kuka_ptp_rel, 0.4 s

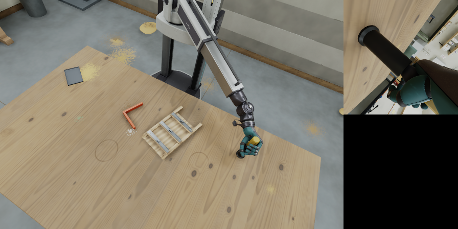R joints -58 74 288 -91 -23 1, 644 719 122, 99 -5 -14, 2 97 -23, 0, tips 32 43 118, 21 46 109, 5 39 98, -10 29 86, -21 30 75. Torso joints 660. Base. Camera 1120 509 943, -50 -21 -84, -49 87 7

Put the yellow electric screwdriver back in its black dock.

GRIP(93.1)
SET_thumb({thumb_x -9.1, thumb_y -24.1, thumb_z -1.7})
SET_index({index_x -0.7, index_y 25.6, index_z -1.5})
SET_middle({middle_x -0.5, middle_y 34.4, middle_z 5.9})
SET_ring({ring_x -0.4, ring_y 52.4, ring_z 11.6})
SET_little({little_x -5.6, little_y 56.1, little_z 11.1})
